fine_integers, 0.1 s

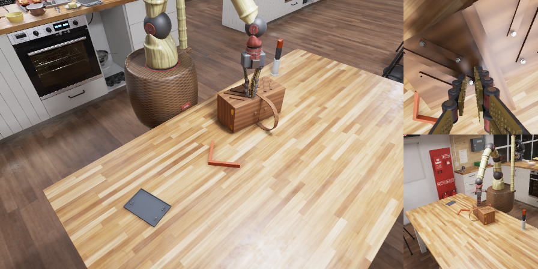R 495 142 939, 7 -6 -100, 57 82 -1, 13. Base. Camera 1090 -684 1587, -55 49 -67, 68 73 -2
49528,14168,93862,9102,29152,-525,1301,0,0,0

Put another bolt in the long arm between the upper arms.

49660,13715,94889,9107,29132,-519,1300,0,2,0
